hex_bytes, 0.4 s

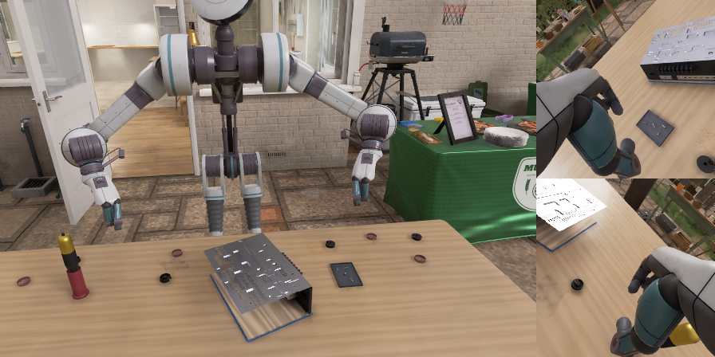R -483 585 935, 0 100 0, 54 0 -84, 28, tips 24 24 133, 25 92 135, 8 54 93. L 290 548 1009, 0 100 0, 30 0 95, 28, tips 24 -24 133, 25 -92 135, 9 -55 93. Base. Camera 782, 0 42 91, 100 1 0

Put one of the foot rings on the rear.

A846B8B20800800800C31800800800800800800800800800800800800800800800C1F800800800800800800800800800800800800
